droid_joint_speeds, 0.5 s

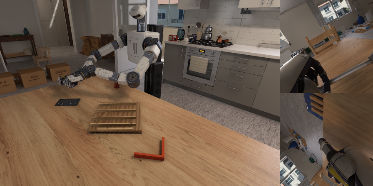R joints 63 22 -87 73 -13 -70 -91, 763 -181 105, 90 -19 39, 34 -28 -90, 0, tips 68 93 79, 22 46 86, 5 43 82, -11 40 79, -29 46 76. L joints 49 17 -57 83 1 -52 65, 721 22 70, 46 -21 -86, -89 -1 -47, 0, tips 18 -41 107, 20 -53 108, 7 -45 63, -10 -43 56, -22 -41 51. Torso joints 610. Base. Camera 917 1240 564, -52 -74 -43, -82 57 1

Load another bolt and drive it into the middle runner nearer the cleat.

[0.00, 0.00, 0.00, 0.00, 0.00, 0.00, 0.00, 1.00, 0.000, 0.000, 0.000, 0.000, 0.000, 0.000, 0.000, 0.000, 0.000, 0.000, 0.000, 0.000, 0.000, 0.000, 0.000, 0.00, 0.03, 0.01, 0.02, 0.03, 0.01, -0.02, 1.00, -0.005, 0.027, 0.010, -0.003, -0.028, 0.012, 0.000, 0.000, 0.000, 0.000, 0.000, 0.000, 0.000, 0.000, 0.000, 0.000, 0.000, 0.000, 0.000]
